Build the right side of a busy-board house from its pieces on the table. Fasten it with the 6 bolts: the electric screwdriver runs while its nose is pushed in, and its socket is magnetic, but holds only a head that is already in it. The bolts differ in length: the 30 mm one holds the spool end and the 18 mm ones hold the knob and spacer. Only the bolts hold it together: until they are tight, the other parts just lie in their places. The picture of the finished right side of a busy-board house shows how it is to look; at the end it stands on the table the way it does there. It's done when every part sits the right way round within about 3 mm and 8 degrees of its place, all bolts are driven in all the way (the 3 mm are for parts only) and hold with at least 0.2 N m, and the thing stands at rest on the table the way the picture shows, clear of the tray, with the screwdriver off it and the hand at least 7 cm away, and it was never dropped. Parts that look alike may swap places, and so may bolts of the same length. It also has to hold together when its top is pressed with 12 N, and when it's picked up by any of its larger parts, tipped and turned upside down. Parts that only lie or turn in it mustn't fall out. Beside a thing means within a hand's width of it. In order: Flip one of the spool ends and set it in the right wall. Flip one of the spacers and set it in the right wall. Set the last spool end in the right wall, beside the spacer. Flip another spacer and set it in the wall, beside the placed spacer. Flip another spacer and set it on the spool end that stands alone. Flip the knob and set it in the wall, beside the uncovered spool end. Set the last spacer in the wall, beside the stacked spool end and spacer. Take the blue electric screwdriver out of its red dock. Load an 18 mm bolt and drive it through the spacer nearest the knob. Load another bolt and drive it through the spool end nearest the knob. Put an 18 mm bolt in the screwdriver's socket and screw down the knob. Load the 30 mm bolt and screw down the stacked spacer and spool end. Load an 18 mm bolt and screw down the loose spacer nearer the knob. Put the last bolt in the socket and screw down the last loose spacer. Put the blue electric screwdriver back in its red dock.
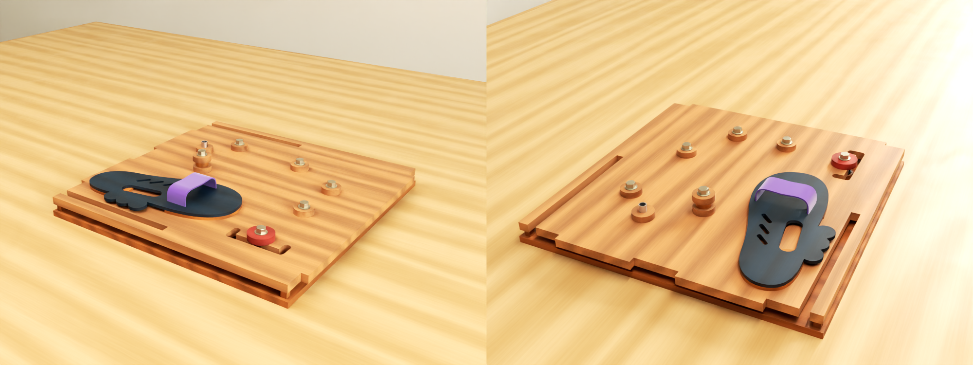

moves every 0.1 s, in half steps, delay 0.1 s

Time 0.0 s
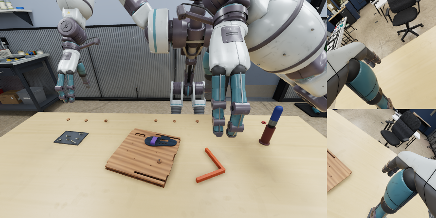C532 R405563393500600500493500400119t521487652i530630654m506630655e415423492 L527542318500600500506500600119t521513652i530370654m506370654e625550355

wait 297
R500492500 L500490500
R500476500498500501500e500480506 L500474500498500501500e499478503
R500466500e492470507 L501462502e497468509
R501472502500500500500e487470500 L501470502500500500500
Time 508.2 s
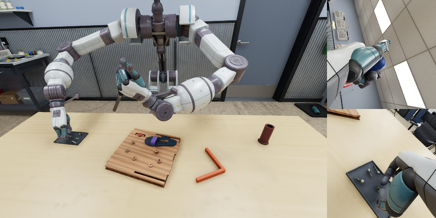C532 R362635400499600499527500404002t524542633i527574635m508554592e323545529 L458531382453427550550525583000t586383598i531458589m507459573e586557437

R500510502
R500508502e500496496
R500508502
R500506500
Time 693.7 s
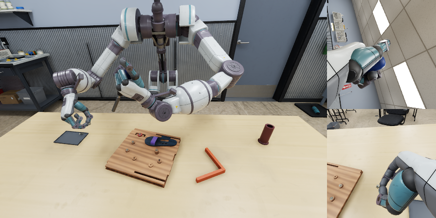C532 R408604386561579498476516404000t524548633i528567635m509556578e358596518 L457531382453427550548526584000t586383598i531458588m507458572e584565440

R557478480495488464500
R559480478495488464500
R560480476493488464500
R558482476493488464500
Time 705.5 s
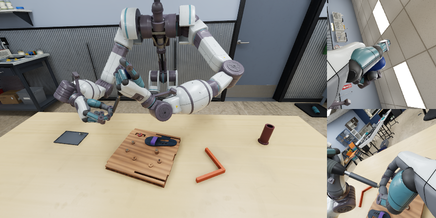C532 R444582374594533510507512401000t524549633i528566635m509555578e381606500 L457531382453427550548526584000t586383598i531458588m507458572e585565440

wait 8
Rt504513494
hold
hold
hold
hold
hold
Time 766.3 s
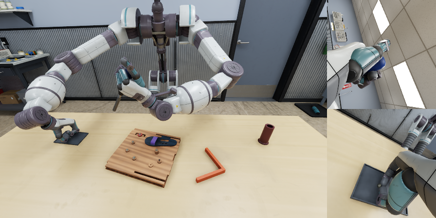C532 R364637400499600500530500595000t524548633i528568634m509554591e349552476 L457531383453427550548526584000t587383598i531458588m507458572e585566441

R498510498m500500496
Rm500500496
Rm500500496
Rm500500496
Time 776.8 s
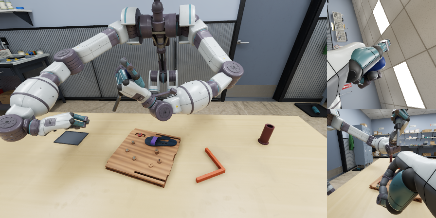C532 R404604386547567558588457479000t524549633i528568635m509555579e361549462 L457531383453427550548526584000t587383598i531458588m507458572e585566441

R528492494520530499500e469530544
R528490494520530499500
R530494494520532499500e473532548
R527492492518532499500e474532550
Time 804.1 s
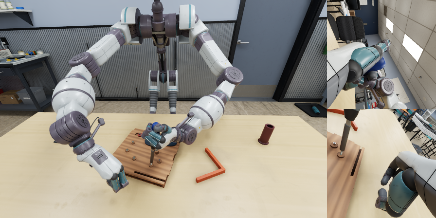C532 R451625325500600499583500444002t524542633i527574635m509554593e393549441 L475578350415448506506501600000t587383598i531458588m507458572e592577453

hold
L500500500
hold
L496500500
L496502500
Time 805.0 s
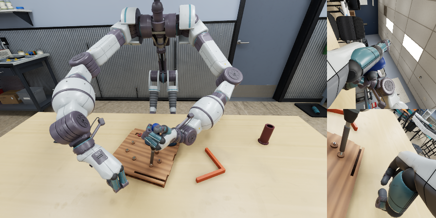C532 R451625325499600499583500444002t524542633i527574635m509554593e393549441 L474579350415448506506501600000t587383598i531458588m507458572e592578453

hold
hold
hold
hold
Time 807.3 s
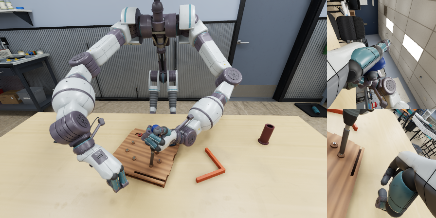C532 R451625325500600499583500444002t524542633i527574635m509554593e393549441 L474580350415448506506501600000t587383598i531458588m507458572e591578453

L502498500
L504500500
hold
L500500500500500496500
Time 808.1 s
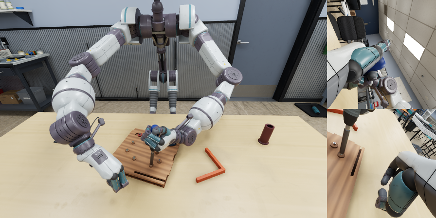C532 R451625325500600499583500444002t524542633i527574635m509554593e393549441 L473581350413450506506501600000t587383598i531458588m507458572e591578453

L490502501499500492500
L490502501499500492500
L490502501499500492500
L492502501500500494500
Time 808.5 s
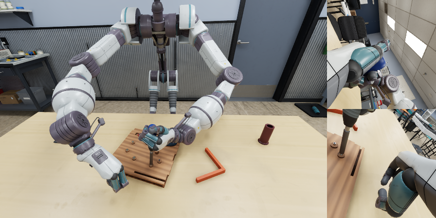C532 R451625325500600499583500444002t524542633i527574635m509554593e393549441 L470581351411454506506502600000t587383598i531458588m507458572e591577452

L490502501500500494500
L490504501499500492500
L490504501499500492500
L490504501500500494500
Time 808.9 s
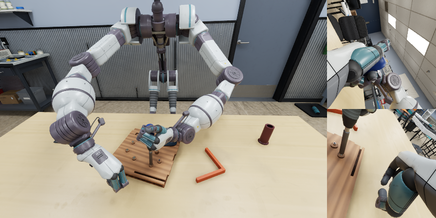C532 R451624325499600499583500444002t524542633i527574635m509554593e393549441 L468582351409459506506502600000t587383598i531458588m507458572e591576452

L490502501500500494500
L492502501500500494500
L494502500
hold
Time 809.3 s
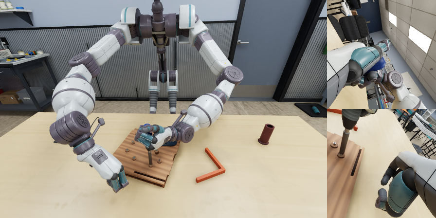C532 R451625325500600499583500444002t524542633i527574635m509554593e393549441 L466582351408462507506502600000t587383598i531458588m507458572e591576451

L500502500500500498500
hold
L500500500
hold
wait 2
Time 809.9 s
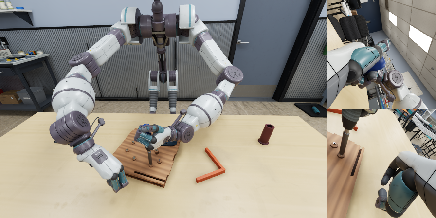C532 R451624325500600499583500444002t524542633i527574635m509554593e393549441 L466582351408462507507502600000t587383598i531458588m507458572e591576451

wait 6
L500502500
L500506500
L500508500
R500500500 L498508500
L498508500
L500510500
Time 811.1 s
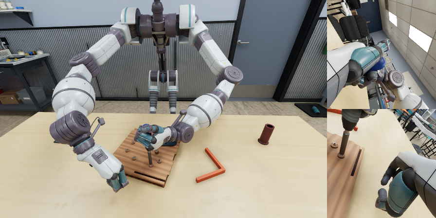C532 R451624325500600499583500444002t524542633i527574635m509554593e393549441 L465583351407463507506502600000t587383598i531458588m507458572e591576451

hold
hold
hold
hold
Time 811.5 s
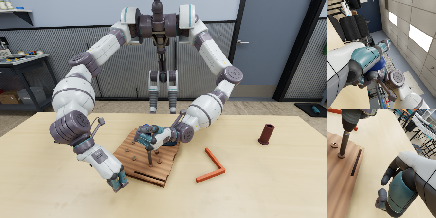C532 R451624325500600499583500444002t524542633i527574635m509554593e393549441 L465583351407463507507502600000t587383598i531458588m507458572e591576451

hold
Le495518510
L502508500
L502510500
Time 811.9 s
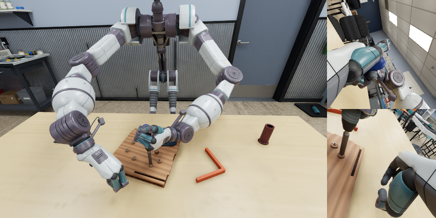C532 R451624325500600499583500444002t524542633i527574635m509554593e393549441 L465583351407463507507502600000t587383598i531458588m507458572e590578452

hold
L500510500
hold
L502510498
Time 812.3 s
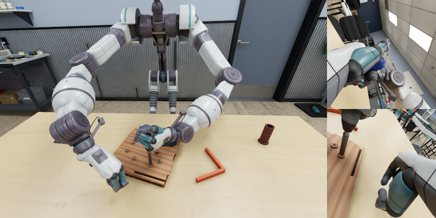C532 R451624325500600499583500444002t524542633i527574635m509554593e393549441 L465584351407463507507503600000t587383598i531458588m507458572e590578453

L502510498
L500510500
L500512500
hold
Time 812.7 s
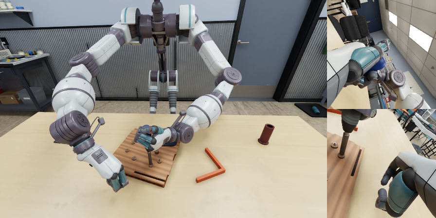C532 R451624325500600499583500444002t524542633i527574635m509554593e393549441 L465584351407463507506502600000t587383598i531458588m507458572e590578453

hold
hold
L502510500
L502512500
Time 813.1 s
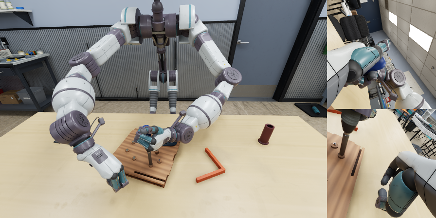C532 R451624325500600499583500444002t524542633i527574635m509554593e393549441 L465584351407463507506503600000t587383598i531458588m507458572e590578453

hold
hold
hold
hold
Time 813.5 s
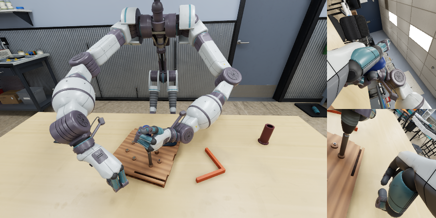C532 R451624325500600499583500444002t524542633i527574635m509554593e393549441 L465585351407463507507503600000t587383598i531458588m507458572e590578453

L502512498
hold
hold
hold
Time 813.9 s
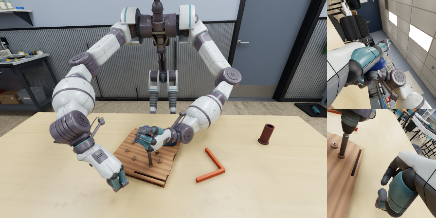C532 R451624325500600499583500444002t524542633i527574635m509554593e393549441 L465585351407463507506502600000t587383598i531458588m507458572e590578452

L502512500
hold
hold
hold
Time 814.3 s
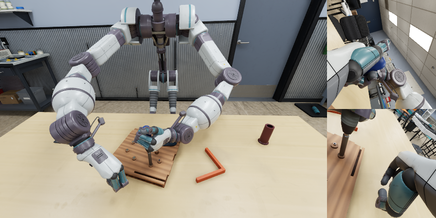C532 R451624325500600499583500444002t524542633i527574635m509554593e393549441 L465585351407463507506503600000t587383598i531458588m507458572e590578453

hold
L502512498
hold
hold
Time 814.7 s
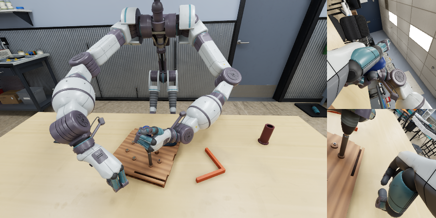C532 R451624325500600499583500444002t524542633i527574635m509554593e393549441 L465585351407463507506503600000t587383598i531458588m507458572e590578452

hold
L502512500
hold
hold
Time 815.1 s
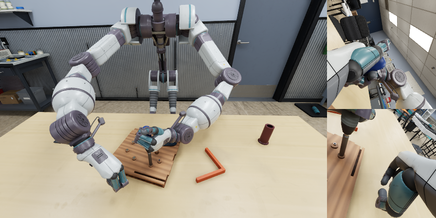C532 R451624325500600499583500444002t524542633i527574635m509554593e393549441 L465585351407463507506503600000t587384598i531458589m507458572e590578453

hold
hold
hold
hold
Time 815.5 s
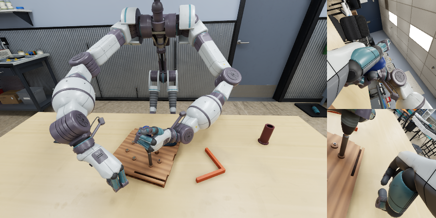C532 R451624325500600499583500444002t524542633i527574635m509554593e393549441 L465585351407464507506503600000t587384598i531458589m507458572e590578453

hold
hold
hold
hold
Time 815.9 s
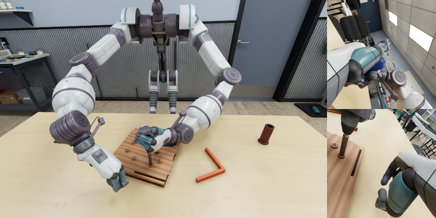C532 R451624325500600499583500444002t524542633i527574635m509554593e393549441 L465585351407464507506503600000t587384598i531458589m507458572e590578453

hold
hold
hold
hold
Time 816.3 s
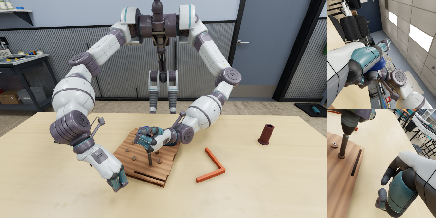C532 R451624325500600499583500444002t524542633i527574635m509554593e393549441 L465585351407464507506503600000t587384598i531458589m507458572e590578453

hold
hold
hold
hold
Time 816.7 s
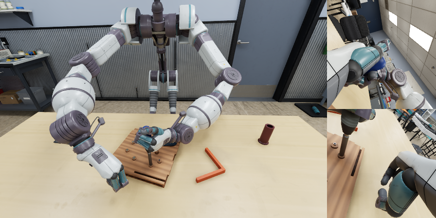C532 R451624325500600499583500444002t524542633i527574635m509554593e393549441 L465585351407464507506503600000t587384598i531458589m507458572e590578453

hold
hold
hold
hold
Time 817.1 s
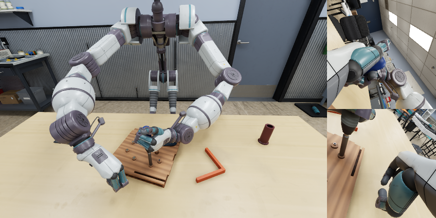C532 R451624325500600499583500444002t524542633i527574635m509554593e393549441 L465585351407464507506503600000t587384598i531458589m507458572e590578453

hold
hold
hold
hold
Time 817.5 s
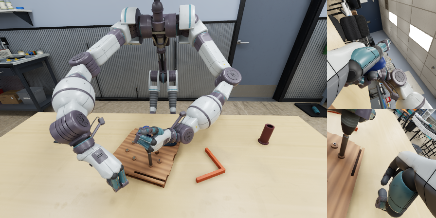C532 R451624325500600499583500444002t524542633i527574635m509554593e393549441 L465585351407464507506503600000t587384598i531458589m507458572e590578453

hold
hold
hold
hold
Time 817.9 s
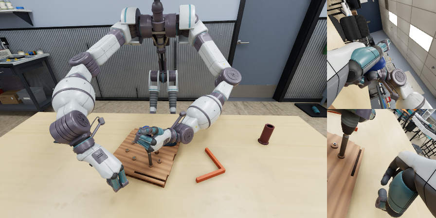C532 R451624325500600499583500444002t524542633i527574635m509554593e393549441 L465585351407464507506503600000t587384598i531458589m507458572e590578453

hold
hold
hold
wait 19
R500496498
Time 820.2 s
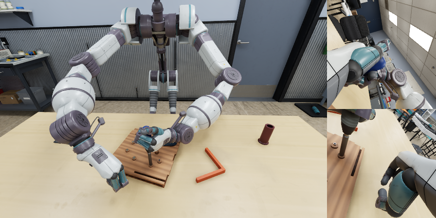C532 R451624325500600499583500444002t524542633i527574635m509554593e393549441 L465585351407464507506503600000t587384598i531458589m507458572e590578453

R500480500 L502512500
R493466509500502500500t500498500i499503500 L502500500
R472466528500508500500t500494500i499506500e431478523 L502472500
R449472548500512500500t500491501i499509500 L502446500
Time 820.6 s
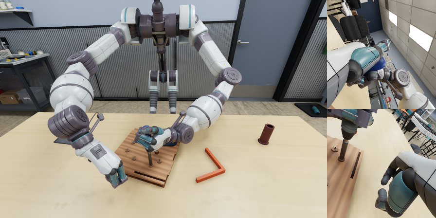C532 R449618328499600499581500442005t524540633i526577635m509554593e385546443 L466584351407463507506502600000t587383598i531458588m507458572e591578453

R440478562502514500500t500489501i499510500 L500428500
R437482569502516498500t500489501i499510500 L500432504
R437486571502518498500t500489502i498510503 L502444504e516484499
R437486569502518498500t497489508i497510508 L516456503500496500500
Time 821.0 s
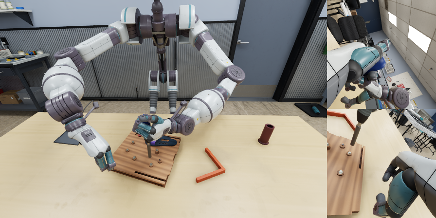C532 R436614342499600499573500432026t524526635i525590636m509554593e364542456 L466569352408462507506502600000t587383598i531458588m507458572e595575453

R435484567502516500500i498506508 L547470507500490500500e538506529
R433486569502516500500t498496505i498504506e423476568 L577482514500484500500
R435482569500518500500i499502502 L596484519500480500500
R437484571502518500500t500499502 L602488523498480500500
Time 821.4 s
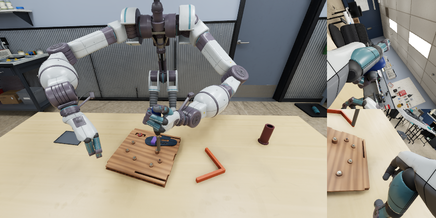C532 R421610356499600499564500423037t521518642i522598645m509554593e346537472 L481564353407462496495501600000t587383598i531458588m507458572e605579463

R435488571502516500500t501499501 L604492523498480500500
R433488567502516500500 L604492519500480500500e548524579
R431486565502518498500 L601490517500478502500e542522577
R434486563502516498500 L601488517498478502500
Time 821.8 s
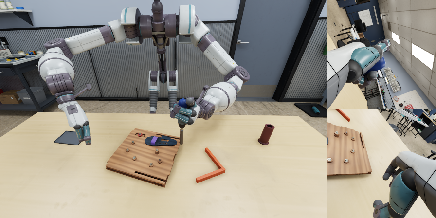C532 R407607371499600499553500415039t522517643i522598645m509554593e334533489 L504562357409463482480502598000t587383598i531458588m507458572e616584481

R440488560502514500500 L600490519498480500500
R451490550502512500500 L599492517500480500500
R464490535502510500500 L599492517500480502500
R478494522502506500500 L601494515500478502500
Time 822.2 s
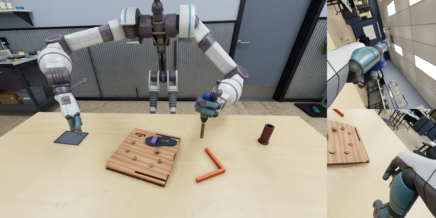C532 R396604382500600500545500410039t522517643i522598645m509554593e327529502 L526560361413463468465502594000t587383598i531458588m507458572e623588497

L603494513498478502500
L603494513498478500500
R500500498500500502500 L605492512500478500500
L603494517500478502500
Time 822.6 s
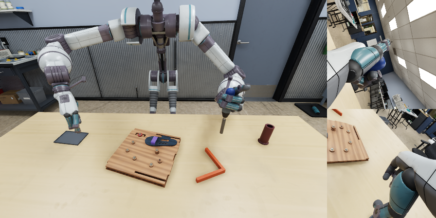C532 R395604383499600500544500410039t522517643i522598645m509554593e326529503 L549559363419463455451502587000t587383598i531458588m507458572e625592512

L600492519500478502500
L598492519500478500500
L597492517498478500500
L597494517498478502500
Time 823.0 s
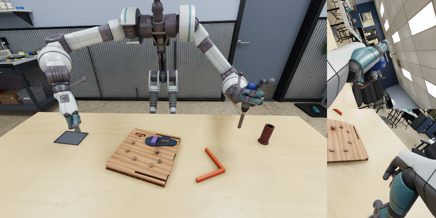C532 R395604383499600500544500410039t522517643i522598645m509554593e326529503 L571557367427463443438503578000t587383598i531458588m507458572e624596525

L599494517500478502500
L600496519500478500500
L602496519500478500500e505498538
L603496517500478502500
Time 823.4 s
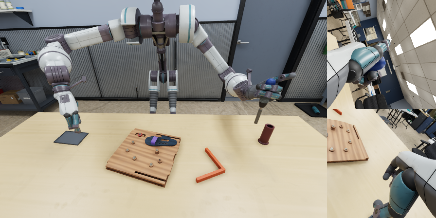C532 R395604383499600500544500410039t522517643i522598645m509554593e326529503 L593555371437462432426503567000t587383598i531458588m507458572e623597534

L601494515500478502500
L589500514500480500500
L565520507500486500500
L538538501500490500500e489510509
